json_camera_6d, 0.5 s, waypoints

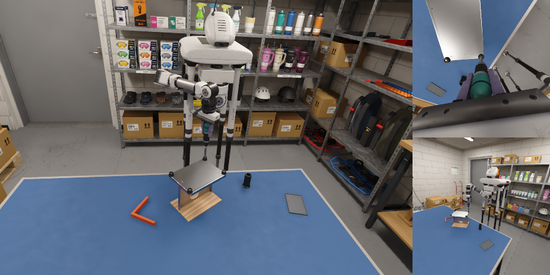R 3 -23 1208, -7 86 50, -76 -37 53, 32. Base. Camera 1700, 7 -86 -50
{"arm": {"position": [0.003, -0.023, 1.208], "rotation": [-0.645, 0.349, -0.680, -0.762, -0.369, 0.533], "gripper": 0.032}, "base": [0.000, 0.000, 0.000]}

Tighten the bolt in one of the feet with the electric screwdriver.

{"arm": {"position": [0.002, -0.020, 1.211], "rotation": [-0.651, 0.345, -0.675, -0.756, -0.371, 0.539], "gripper": 0.001}, "base": [0.000, 0.000, 0.000]}
